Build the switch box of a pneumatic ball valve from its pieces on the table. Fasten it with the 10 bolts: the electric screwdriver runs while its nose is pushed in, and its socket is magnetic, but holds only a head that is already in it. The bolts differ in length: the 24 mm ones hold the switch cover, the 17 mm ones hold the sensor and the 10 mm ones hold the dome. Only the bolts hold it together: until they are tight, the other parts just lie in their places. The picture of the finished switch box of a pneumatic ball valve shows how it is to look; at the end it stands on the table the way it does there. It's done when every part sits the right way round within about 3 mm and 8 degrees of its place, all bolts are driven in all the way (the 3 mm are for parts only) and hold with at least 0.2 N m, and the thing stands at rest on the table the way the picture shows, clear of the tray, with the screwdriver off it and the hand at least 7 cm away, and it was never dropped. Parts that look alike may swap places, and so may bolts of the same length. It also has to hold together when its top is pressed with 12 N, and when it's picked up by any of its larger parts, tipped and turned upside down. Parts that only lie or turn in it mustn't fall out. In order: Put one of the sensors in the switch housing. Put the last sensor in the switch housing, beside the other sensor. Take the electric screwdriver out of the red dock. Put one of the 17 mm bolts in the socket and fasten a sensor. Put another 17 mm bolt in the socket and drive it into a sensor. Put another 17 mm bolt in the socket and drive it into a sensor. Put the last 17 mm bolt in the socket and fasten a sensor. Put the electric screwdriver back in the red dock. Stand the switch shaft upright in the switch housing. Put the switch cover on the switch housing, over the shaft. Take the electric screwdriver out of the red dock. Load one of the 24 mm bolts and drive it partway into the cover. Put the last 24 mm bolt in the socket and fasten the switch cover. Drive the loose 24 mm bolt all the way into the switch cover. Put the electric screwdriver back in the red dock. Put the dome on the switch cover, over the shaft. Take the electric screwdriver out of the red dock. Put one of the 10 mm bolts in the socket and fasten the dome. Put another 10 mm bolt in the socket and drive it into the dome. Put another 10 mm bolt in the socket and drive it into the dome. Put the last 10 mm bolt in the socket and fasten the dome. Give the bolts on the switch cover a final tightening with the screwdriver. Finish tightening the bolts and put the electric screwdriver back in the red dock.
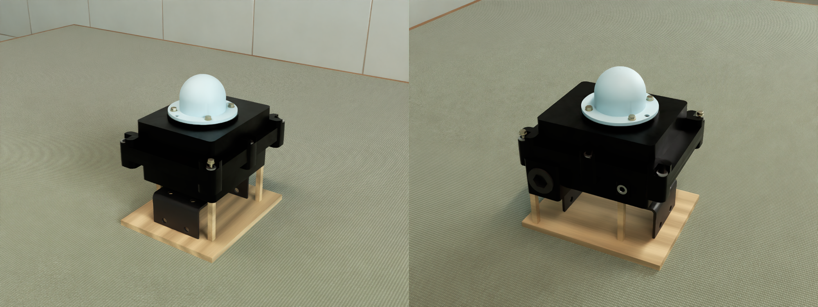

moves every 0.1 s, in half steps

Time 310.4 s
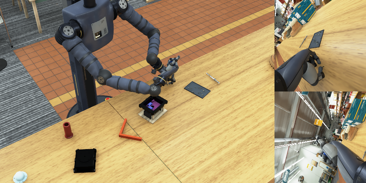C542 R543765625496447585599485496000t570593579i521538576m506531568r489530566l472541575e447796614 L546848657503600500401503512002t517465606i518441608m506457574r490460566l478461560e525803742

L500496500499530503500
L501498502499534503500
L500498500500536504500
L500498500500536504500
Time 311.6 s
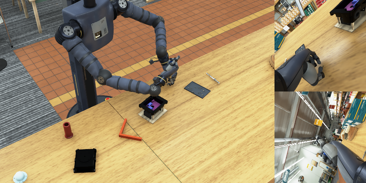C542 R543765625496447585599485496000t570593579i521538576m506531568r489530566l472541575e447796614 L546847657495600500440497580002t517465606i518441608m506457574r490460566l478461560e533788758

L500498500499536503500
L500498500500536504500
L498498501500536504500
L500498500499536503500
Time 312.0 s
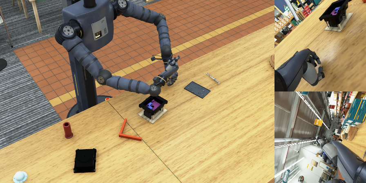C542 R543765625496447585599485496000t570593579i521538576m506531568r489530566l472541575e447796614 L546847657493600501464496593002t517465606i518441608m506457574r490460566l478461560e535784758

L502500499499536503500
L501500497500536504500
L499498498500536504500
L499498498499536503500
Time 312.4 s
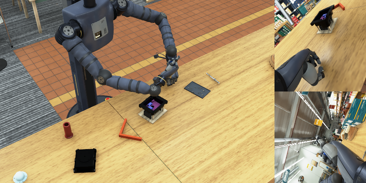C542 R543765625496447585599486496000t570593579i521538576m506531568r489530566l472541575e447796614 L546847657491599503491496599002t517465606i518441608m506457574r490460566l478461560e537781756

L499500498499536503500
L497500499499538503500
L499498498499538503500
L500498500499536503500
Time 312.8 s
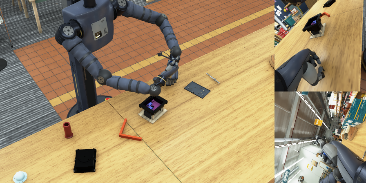C542 R543765625496447585599486496000t570593579i521538576m506531568r489530566l472541575e447796614 L546847657490599506519496598002t517465606i518441608m506457574r490460566l478461560e538782752

L499500498500536504500e504500471
L498500501500536504500
L498498501499536503500
L499498498499536503500
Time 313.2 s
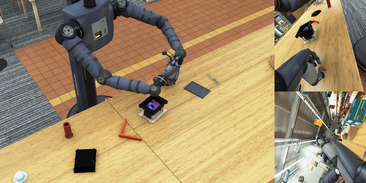C542 R543765625496447585599486496000t570593579i521538576m506531568r489530566l472541575e447796614 L546847657489599508544498590002t517465606i518441608m506457574r490460566l478461560e539782746

L499500498499538503500
L499500498499536503500
L499498498501536502500
L497498499501536502500
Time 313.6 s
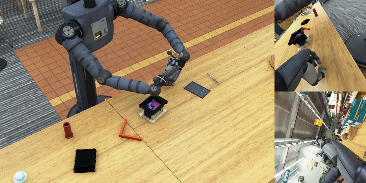C542 R543765625496447585599486496000t570593579i521538576m506531568r489530566l472541575e447796614 L546847657489599510567500574002t517465606i518441608m506457574r490460566l478461560e539783737

L499498498502536504500
L499498498502536504500
L499500498499536503500
L499500498499536503500
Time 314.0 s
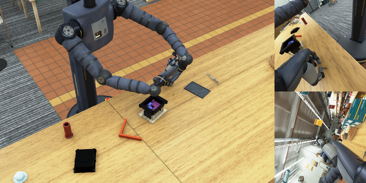C542 R543765625496447585599486496000t570593579i521538576m506531568r489530566l472541575e447796614 L546847656490599513585502553002t517465606i518441608m506457574r490460566l478461560e538783727

L499500498501536502500
L499500498501534502500
L497504499501526502500
L498514501501514502500
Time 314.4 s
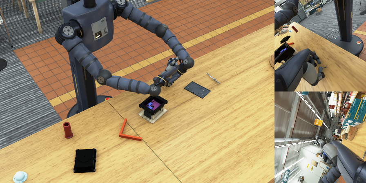C542 R543765625496447585599485496000t570593579i521538576m506531568r489530566l472541575e447796614 L546847656491598515595503531002t517465606i518441608m506457574r490460566l478461560e537782718

L499516503500506500500e497498488
L499510503
hold
hold
hold
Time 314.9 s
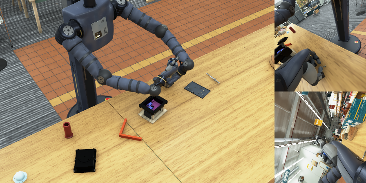C542 R543765625496447585599485496000t570593579i521538576m506531568r489530566l472541575e447796614 L546850656492598516596504528002t517465606i518441608m506457574r490460566l478461560e536782716

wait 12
L501500502
L501504502500496500500
L501508502500494500500
L501510502500494500500
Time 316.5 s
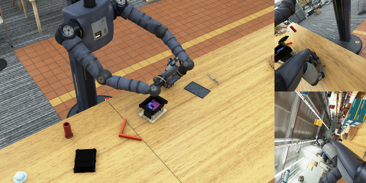C542 R543765625496447585599485496000t570593579i521538576m506531568r489530566l472541575e447796614 L546851657491598515595504531002t517465606i518441608m506457574r490460566l478461560e536782717

L501510502500496500500
L501512502
L500510500
L498506501
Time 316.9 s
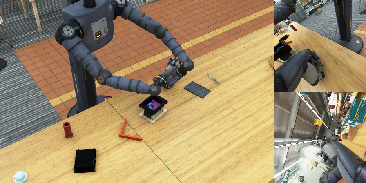C542 R543765625496447585599485496000t570593579i521538576m506531568r489530566l472541575e447796614 L546853657491598515595504532001t518465606i518441608m506457574r490460566l478461560e536783716

hold
L498506501
Li500501500
Lt500498500i500503499m500500499r500500499l501500499
Lt501496499i501505498m500500497r500500497l501500497
Lt501495498i501505497
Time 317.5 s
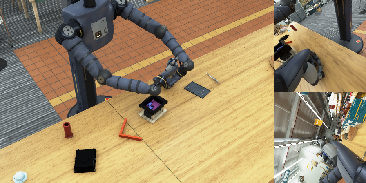C542 R543765625496447585599485496000t570593579i521538576m506531568r489530566l472541575e447796614 L546853657491598515595503532000t518463605i519444607m506457572r490460564l479461558e536783716

Li501504498m500500497r500500497l501500497
Lm500500497r500500497l501500498
Lt500499500m500500497l501500498
Lt500498500i500502500m500500497r500500497l500500498
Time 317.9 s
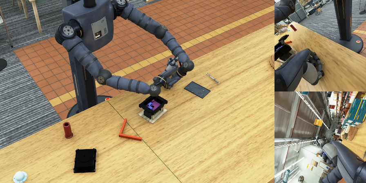C542 R543765625496447585599485496000t570593579i521538576m506531568r489530566l472541575e447796614 L546853657491598515595504532000t518460603i519446605m507457569r490460561l479461555e536783716

Lm500500497l500500498
Lm500500497r500499497l500500498
Lt500497500i500502499m500500497l500499498
Lm500500497r500499498l500499498
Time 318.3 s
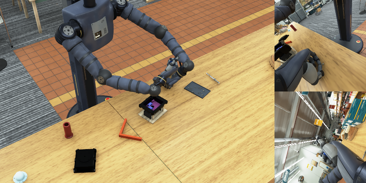C542 R543765625496447585599485496000t570593579i521538576m506531568r489530566l472541575e447796614 L546853657491598515595504532000t518460604i519447606m507457565r490460558l479460553e536783716

Lm500499498r500499498
Li500503499r500499499l500499499
Lm500499499r500498499
L498500501m500499499l500499499
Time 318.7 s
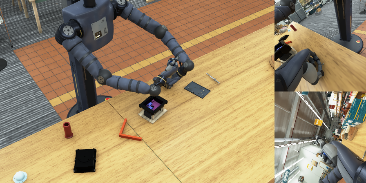C542 R543765625496447585599485496000t570593579i521538576m506531568r489530566l472541575e447796614 L546853657491598515595504532000t518460604i519447606m507456563r490458556l478459551e536783716

Lt500497499
Lt500496499
hold
hold
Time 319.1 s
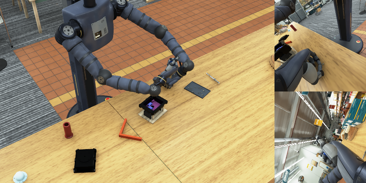C542 R543765625496447585599485496000t570593579i521538576m506531568r489530566l472541575e447796614 L546853657491598515595504532000t518460605i519447607m507455563r490457556l478458551e536783716

Li501504498
hold
hold
hold
L500498500
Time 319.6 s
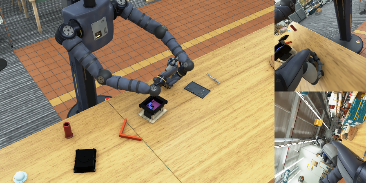C542 R543765625496447585599485496000t570593579i521538576m506531568r489530566l472541575e447796614 L546853657491598515595504532000t518460605i519447607m507455563r490457556l478458551e536783716

L500492500
L498486501
L499482503
L499478503
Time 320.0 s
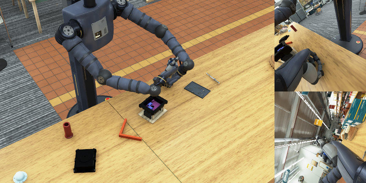C542 R543765625496447585599485496000t570593579i521538576m506531568r489530566l472541575e447796614 L546850657491598515595504532000t518460605i519447607m507455563r490457556l478458551e537783718

L500478500
L500484500t501496498
L500492500
hold
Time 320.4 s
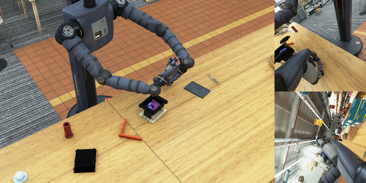C542 R543765625496447585599485496000t570593579i521538576m506531568r489530566l472541575e447796614 L546847657491598515595503532000t518460605i519447607m507455563r490457556l478458551e537782719

hold
hold
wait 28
R500498500500502500500 L497492499500498500500
R500498500500504500500 L499480498501494502500
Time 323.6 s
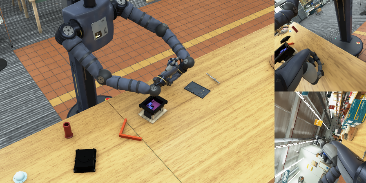C542 R543765625497447585599486494000t570593579i521538576m506531568r489530566l472541575e447796614 L546846657491598515594504533000t518460605i519447607m507455563r490457556l478458551e537782719

R500498500499506503500e489506492 L501474497502486504500
R501498497499506503500 L503478496503474505500
R501498497500506504500 L503484496503468507500
R503498496500510504500 L502484495502466508500
